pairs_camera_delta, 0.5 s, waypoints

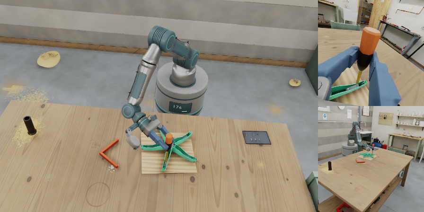R 35 190 1360, 69 67 -27, -69 49 -54, 31. Base. Camera 1283, 6 -71 -70

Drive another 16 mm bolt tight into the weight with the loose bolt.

position x=-1 y=+1 z=+1 rotation rx=-0.2 ry=+0.2 rz=-0.2 grip=-9 | base forward=+0 left=+0 turn_left=+0.0
